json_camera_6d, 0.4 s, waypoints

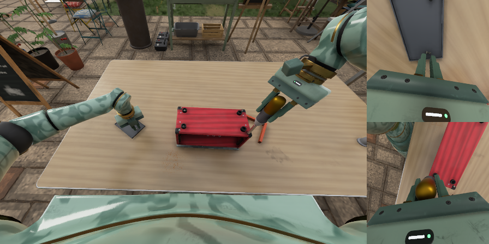R 254 -26 372, -30 65 70, -49 -73 47, 34. L -248 27 646, 0 54 84, 83 -47 30, 11. Base. Head 0 57. Camera 591, 0 -54 -84
{"right": {"position": [0.254, -0.026, 0.372], "rotation": [-0.818, 0.200, -0.539, -0.490, -0.732, 0.473], "gripper": 0.034}, "left": {"position": [-0.248, 0.027, 0.646], "rotation": [-0.557, -0.700, 0.446, 0.830, -0.468, 0.302], "gripper": 0.011}, "base": [0.000, 0.000, 0.000], "head": [0.000, 0.996]}

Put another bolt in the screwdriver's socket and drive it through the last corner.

{"right": {"position": [0.254, -0.024, 0.376], "rotation": [-0.817, 0.198, -0.541, -0.490, -0.733, 0.472], "gripper": 0.024}, "left": {"position": [-0.248, 0.027, 0.646], "rotation": [-0.557, -0.700, 0.446, 0.830, -0.468, 0.302], "gripper": 0.011}, "base": [0.000, 0.000, 0.000], "head": [0.001, 0.996]}
